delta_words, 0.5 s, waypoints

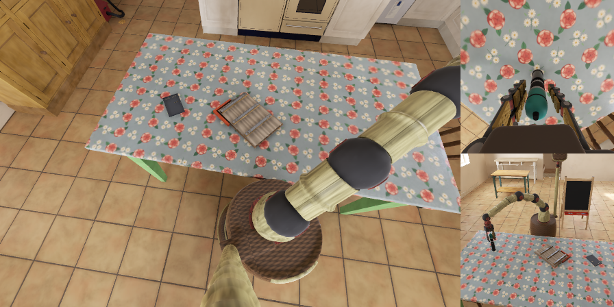R 771 699 500, 0 100 0, 75 0 66, 52. Base. Camera 1624, 0 91 40, 100 0 0

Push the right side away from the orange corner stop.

R left 1 up 119 near 1 tipaway 0 B500500500
